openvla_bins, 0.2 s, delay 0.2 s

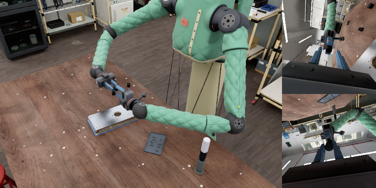R -153 -35 1397, 61 49 -62, 79 -38 48, 26. L -129 -16 1373, -61 -49 62, 0 78 62, 44. Base. Camera 1061, 0 -78 -62

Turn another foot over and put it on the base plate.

128 128 128 128 128 128 48 124 125 133 128 128 128 103 128 128 128
